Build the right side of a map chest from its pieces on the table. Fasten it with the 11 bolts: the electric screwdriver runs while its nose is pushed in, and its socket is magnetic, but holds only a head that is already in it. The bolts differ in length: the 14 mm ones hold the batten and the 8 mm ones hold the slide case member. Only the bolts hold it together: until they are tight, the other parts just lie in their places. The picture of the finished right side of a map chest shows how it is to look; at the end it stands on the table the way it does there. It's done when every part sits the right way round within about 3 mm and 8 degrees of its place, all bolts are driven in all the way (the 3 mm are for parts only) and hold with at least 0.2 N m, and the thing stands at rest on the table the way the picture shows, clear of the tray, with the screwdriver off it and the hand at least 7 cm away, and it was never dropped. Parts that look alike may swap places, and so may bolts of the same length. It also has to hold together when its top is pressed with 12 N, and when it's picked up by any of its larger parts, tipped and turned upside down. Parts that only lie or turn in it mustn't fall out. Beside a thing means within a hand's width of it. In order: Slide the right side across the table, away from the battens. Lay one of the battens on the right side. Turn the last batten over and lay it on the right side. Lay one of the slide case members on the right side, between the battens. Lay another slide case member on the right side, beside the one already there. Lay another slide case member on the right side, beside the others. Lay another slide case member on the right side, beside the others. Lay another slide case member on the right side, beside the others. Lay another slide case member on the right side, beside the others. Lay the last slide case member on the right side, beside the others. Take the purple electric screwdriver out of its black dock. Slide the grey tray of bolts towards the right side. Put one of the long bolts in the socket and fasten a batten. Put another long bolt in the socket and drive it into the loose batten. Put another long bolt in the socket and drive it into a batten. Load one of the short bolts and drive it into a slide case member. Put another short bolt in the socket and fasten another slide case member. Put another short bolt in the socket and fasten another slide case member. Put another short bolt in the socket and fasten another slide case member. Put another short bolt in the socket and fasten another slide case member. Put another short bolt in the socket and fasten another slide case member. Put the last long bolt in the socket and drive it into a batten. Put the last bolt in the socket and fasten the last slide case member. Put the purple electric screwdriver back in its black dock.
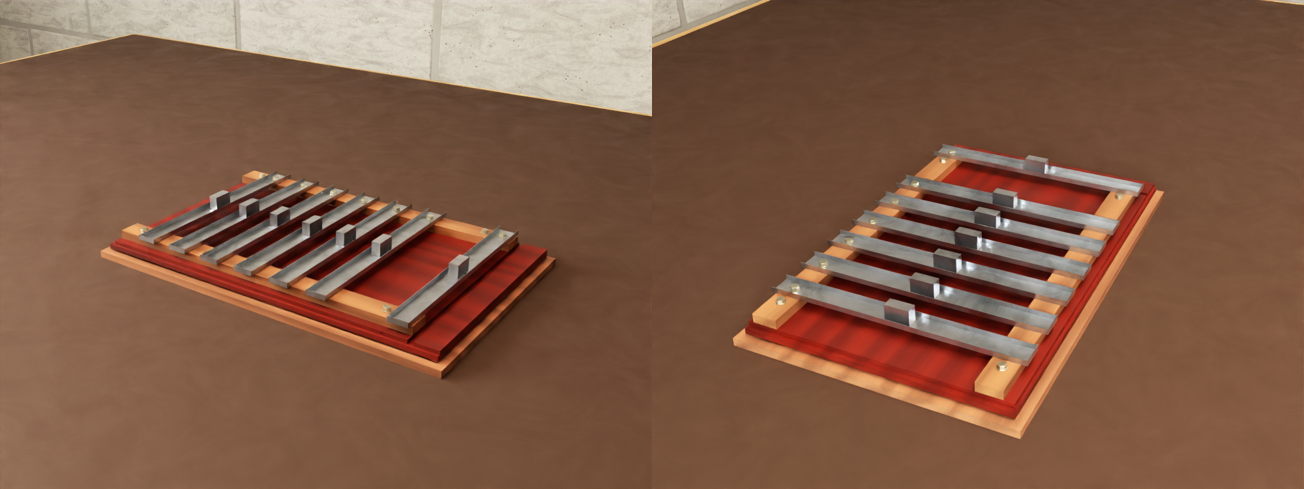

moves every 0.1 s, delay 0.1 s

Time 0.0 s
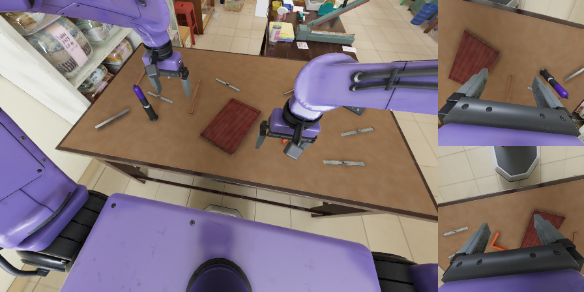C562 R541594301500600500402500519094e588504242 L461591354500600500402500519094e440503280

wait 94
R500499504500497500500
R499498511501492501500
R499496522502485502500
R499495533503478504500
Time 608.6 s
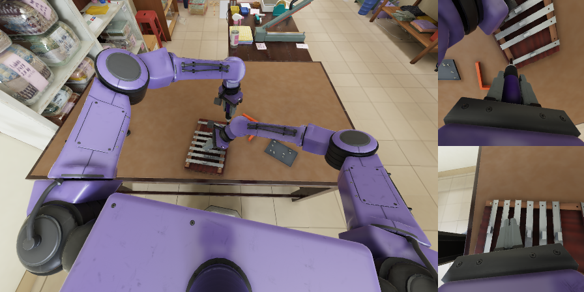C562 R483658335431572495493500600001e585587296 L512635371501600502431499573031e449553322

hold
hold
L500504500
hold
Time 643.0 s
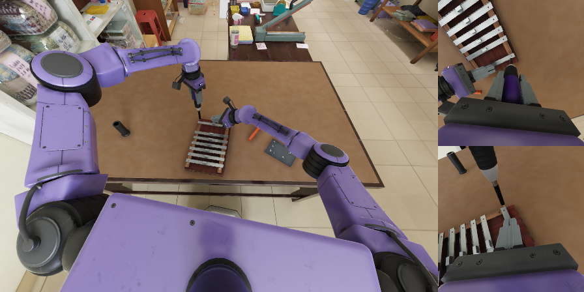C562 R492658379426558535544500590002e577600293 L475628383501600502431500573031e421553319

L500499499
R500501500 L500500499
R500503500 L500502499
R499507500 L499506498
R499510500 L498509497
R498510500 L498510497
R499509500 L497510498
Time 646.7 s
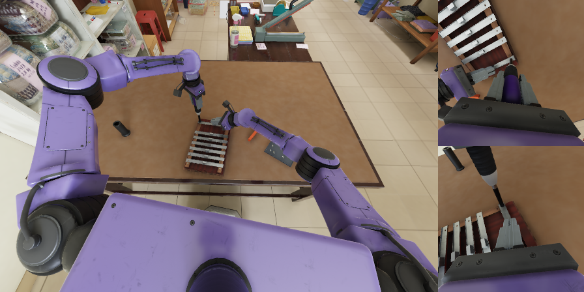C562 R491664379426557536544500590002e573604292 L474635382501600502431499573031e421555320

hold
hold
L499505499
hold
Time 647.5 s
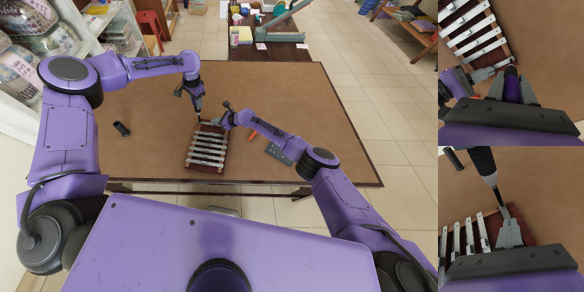C562 R491664379426557536544500590002e573604292 L474636382501600503431499573031e421555321

L500505500
hold
hold
hold
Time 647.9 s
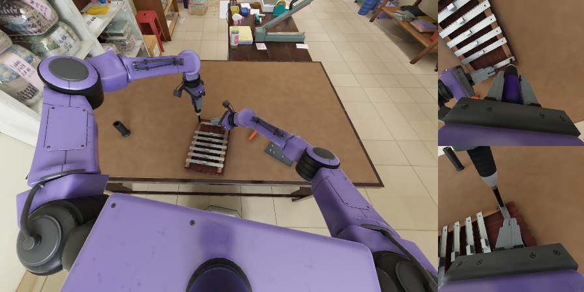C562 R491664379426557536544500590002e573604292 L474636382501600502431499573031e421555321

hold
hold
hold
hold
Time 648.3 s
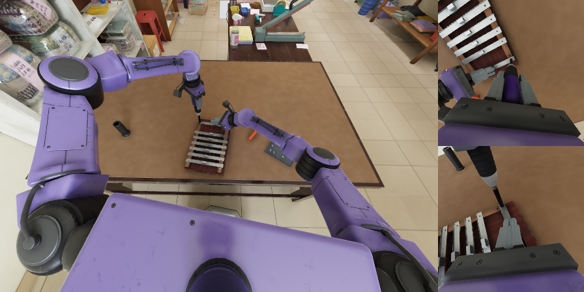C562 R491664379426557536544500590002e573604292 L474636382501600502431499573031e421555321

hold
L500505501
hold
hold
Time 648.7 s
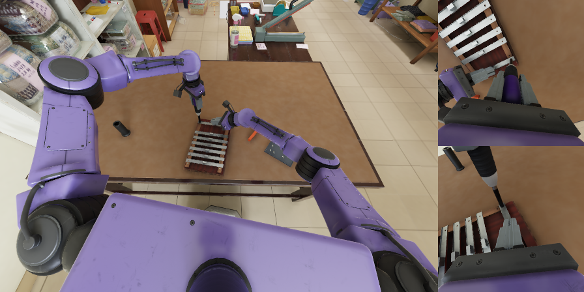C562 R491664379426557536544500590002e573604292 L474636382501600502431499573031e421555321

L500504500
hold
hold
L500505500
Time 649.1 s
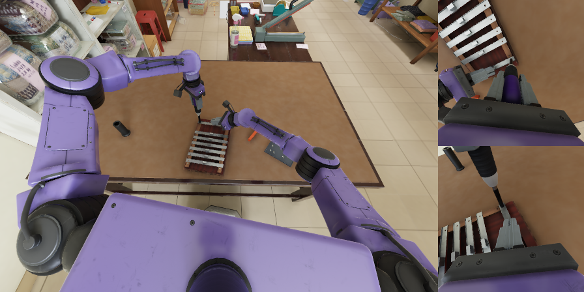C562 R491664379426557536544500590002e573604292 L474636382501600502431499573031e421556321

hold
hold
L500505500
hold
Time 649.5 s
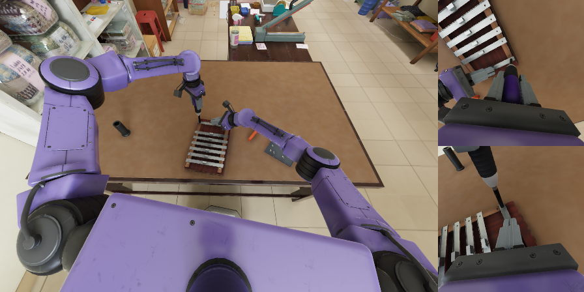C562 R491664379426557536544500590002e573604292 L474636382501600502431499573031e421556321

L499505500
hold
hold
L500505500
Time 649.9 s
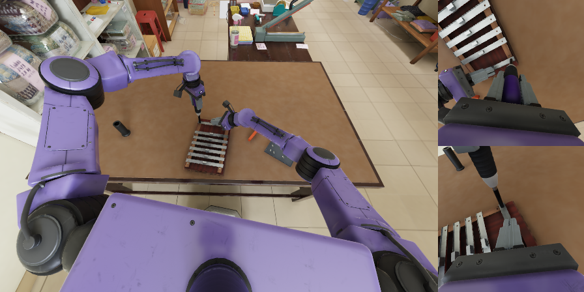C562 R491664379426557536544500590002e573604292 L474636382501600502431499573031e421556321

hold
hold
hold
hold
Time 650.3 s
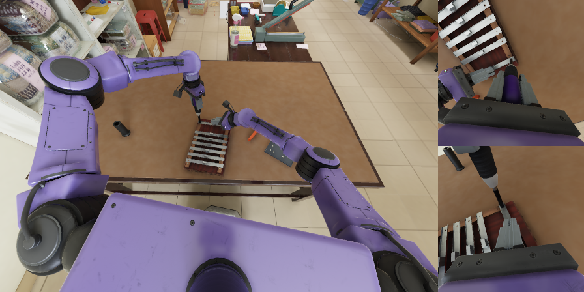C562 R491664379426557536544500590002e573604292 L474636382501600502431499573031e421556321

hold
hold
hold
L500505500
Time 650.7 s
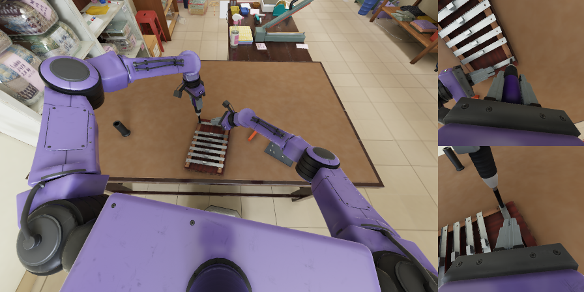C562 R491664379426557536544500590002e573604292 L474636382501600502431499572031e421556321

L500506500
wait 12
R500503501 L499504500
R501505501 L499501500
R501506501 L499499500
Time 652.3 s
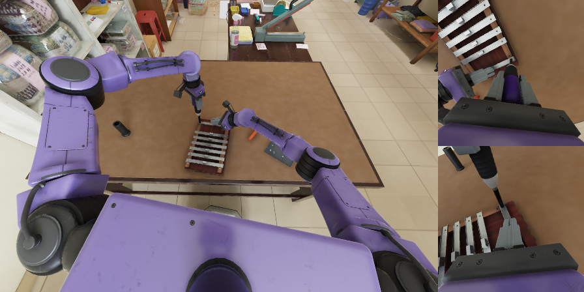C562 R491664379426557536544500590002e573604292 L474637382501600502431499573031e421556321

L500498501
L500498501
L500496501
L499492501e498500499
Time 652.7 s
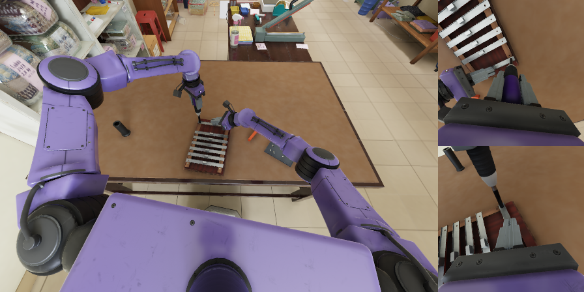C562 R491664380426557536544500590002e573604292 L474636382501600502431499573031e421555321

L499488500
L499488500
L500493500
L500497501
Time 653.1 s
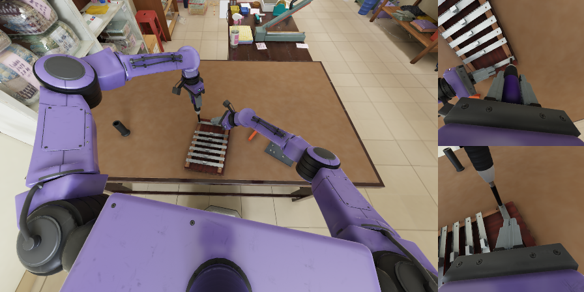C562 R491663380426557536544500590002e573604292 L473632382501600502431499573031e420554320

hold
hold
hold
hold
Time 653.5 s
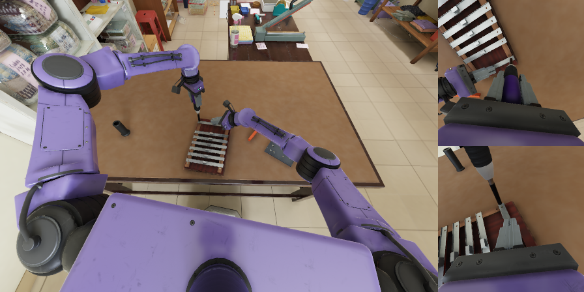C562 R491663379426557536544500590002e573604292 L473632382501600502431499573031e420554320

hold
hold
hold
hold
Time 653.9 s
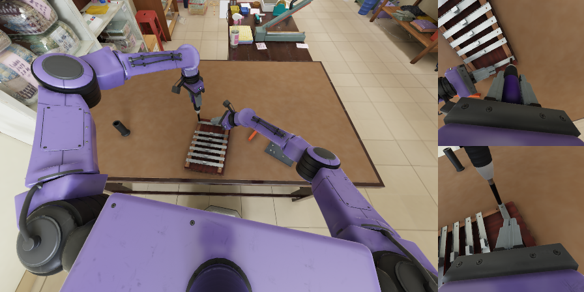C562 R491663379426557536544500590002e573604292 L473632382501600502431499573031e420554320

hold
hold
hold
hold
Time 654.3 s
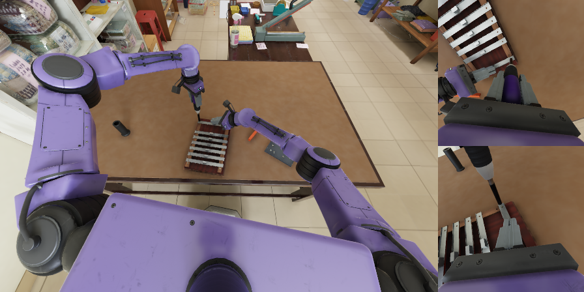C562 R491663379426557536544500590002e573604292 L473632382501600502431499573031e420554320

hold
hold
hold
hold
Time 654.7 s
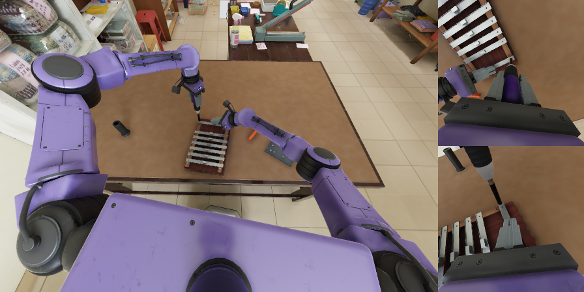C562 R491663379426557536544500590002e573604292 L473632382501600502431499573031e420554320

hold
hold
hold
hold
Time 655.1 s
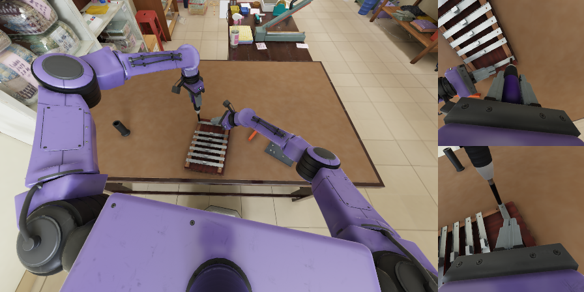C562 R491663379426557536544500590002e573604292 L473632382501600502431499573031e420554320

hold
hold
hold
hold
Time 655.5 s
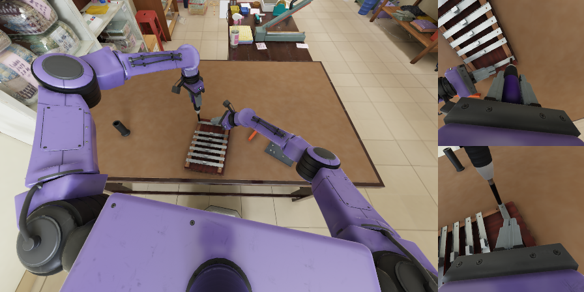C562 R491663379426557536544500590002e573604292 L473632382501600502431499573031e420554320

hold
hold
hold
hold
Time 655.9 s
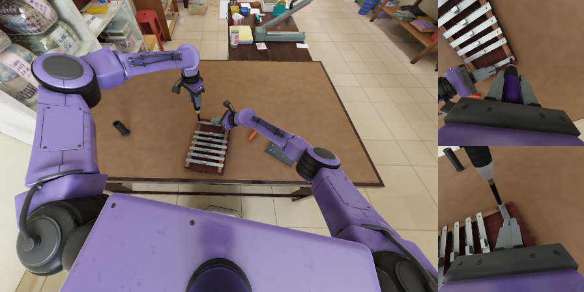C562 R491663379426557536544500590002e573604292 L473632382501600502431499573031e420554320

hold
hold
hold
hold
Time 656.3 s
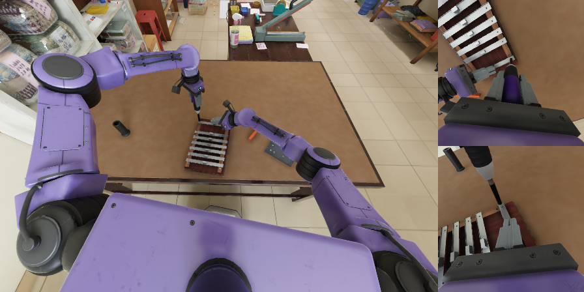C562 R491663379426557536544500590002e573604292 L473632382501600502431499573031e420554320

hold
hold
hold
hold
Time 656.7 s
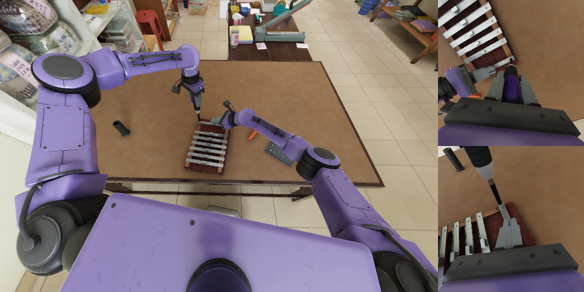C562 R491663379426557536544500590002e573604292 L473632382501600502431499573031e420554320

hold
hold
hold
hold
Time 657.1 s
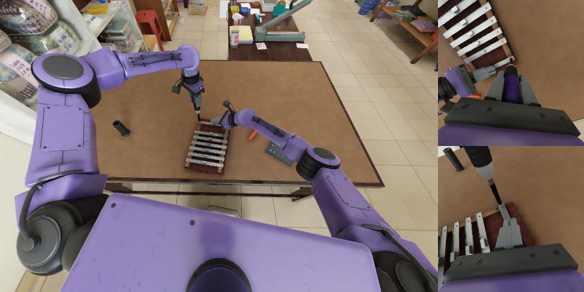C562 R491663379426557536544500590002e573604292 L473632382501600502431499573031e420554320

R500504500 L500496501
R500501500 L500488501
R501494499 L500485501
R503486499501499498500e511490502 L500487501
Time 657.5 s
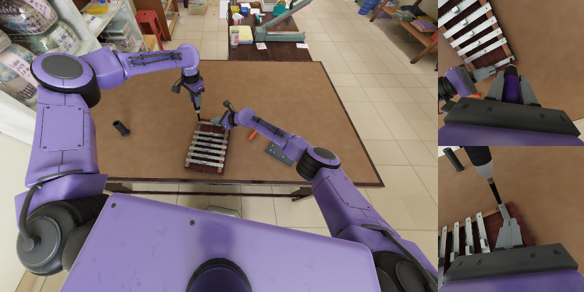C562 R491663379426557536544500590002e573604292 L473631382501600502431499573031e420553320

R509479496504497494500 L500493500
R519478491508494489500
R532483484512489482500e540469500
R546490477516484475500
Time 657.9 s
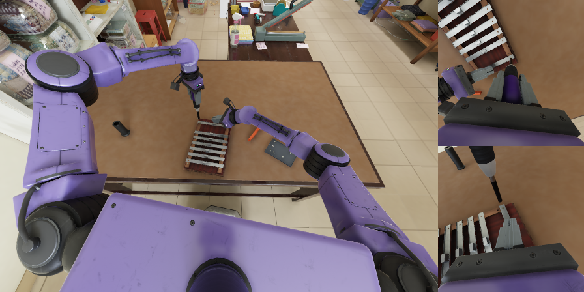C562 R494658378428560536541495591002e579599293 L473628382501600502431500573031e420552319

R557497472519479469508e548461493
R564502470520475465500
R567505469520473462500e541465487
R568507469518471461500
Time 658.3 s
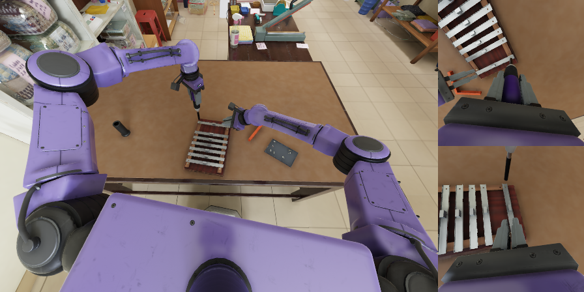C562 R510656370441573536517467593010e594587291 L473628382501600501431500573031e420552319

R567508468516469461500
R568508469513468461500e529474483
R567508468511466461500
R567509467508465461500
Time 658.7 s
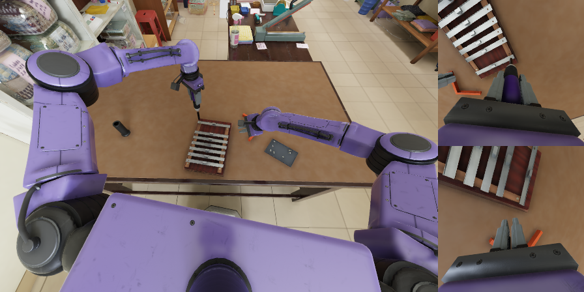C562 R531659360464586536470452583010e605577286 L473628382501600502431500573031e420552319

R566508467505465462500e520481482
R565508469503465462500 Le499499501
R560508472501467465500e514488486
R553508476499471468500
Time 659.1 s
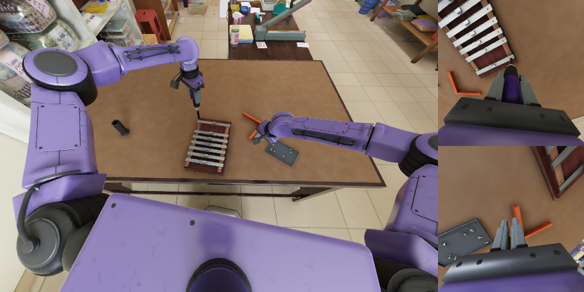C562 R552659350488593535425469558010e612568280 L473626382501600501431500573031e420551319

R542513480498477475500
R529518485498484482500
R517519491498490489500
R507517495
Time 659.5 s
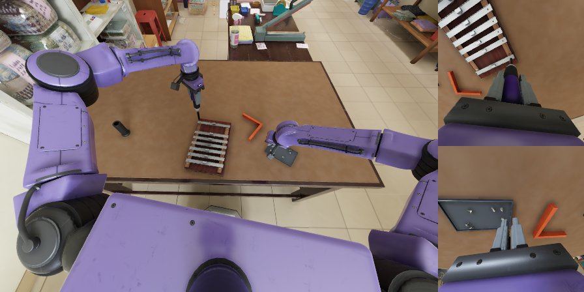C562 R567665343507594533406495534010e615568277 L473628382501600502431499573031e420552319

R503512498
hold
hold
hold
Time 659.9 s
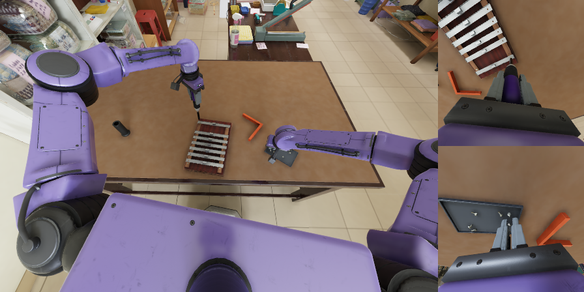C562 R569669342510594532405500530010e614569278 L473628382501600502431500573031e420552319

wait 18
R500500500
R500502501500502500500
R500504501500503500500
R501507500500504500500e498507502
R501508499501504500500
